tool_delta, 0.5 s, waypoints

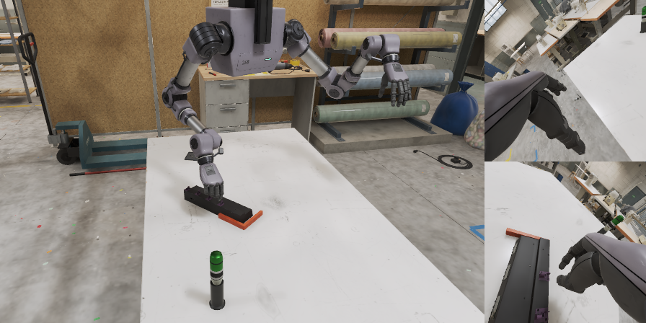R -89 731 1136, 1 100 1, 46 1 -89, 3, tips 15 33 124, 22 59 125, 5 43 74, -11 40 66, -27 38 59. L 587 371 1311, 0 100 0, -15 0 99, 96, tips 15 12 123, 26 -105 124, 5 -106 125, -16 -106 122, -40 -102 103. Base. Camera 831, 1 45 89, 100 -2 0

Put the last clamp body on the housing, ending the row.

R494504494502499494501t500500500i500500500m500500500r500500499l500500499
